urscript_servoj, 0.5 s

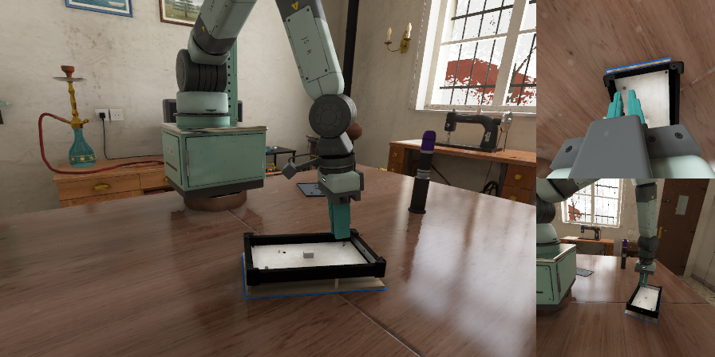R joints 2 52 15 112 -26 14 -32, 447 77 66, 7 12 -99, 90 -44 1, 12. Camera 793 -322 307, -81 53 -27, 54 84 2
servoj([0.0305, 0.9012, 0.2691, 1.9577, -0.4492, 0.2358, -0.5572])
rq_move(222)

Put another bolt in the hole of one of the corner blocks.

servoj([0.0406, 0.8719, 0.2881, 1.9665, -0.4408, 0.2667, -0.5597])
